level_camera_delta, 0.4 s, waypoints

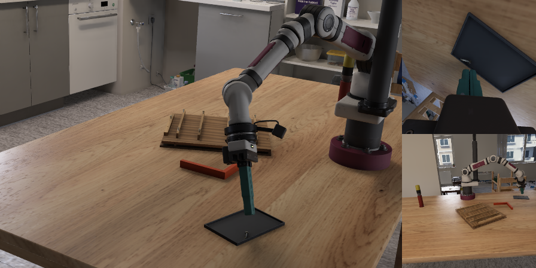R 131 515 1047, 15 86 -49, 39 40 83, 0. Camera 567, 2 32 95, 100 -6 0

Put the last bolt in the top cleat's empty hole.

R500502492484546468513
